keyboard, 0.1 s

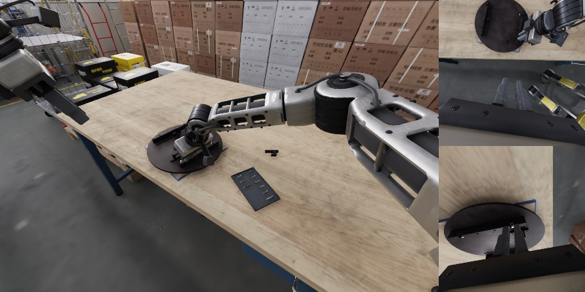R -108 415 437, -31 90 31, -70 0 -71, 11. L -278 172 299, 25 94 24, 70 0 -71, 16. Base. Head -13 40. Camera 479, 0 64 77, 100 0 0

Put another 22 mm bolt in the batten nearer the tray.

R> d1 r9 s1
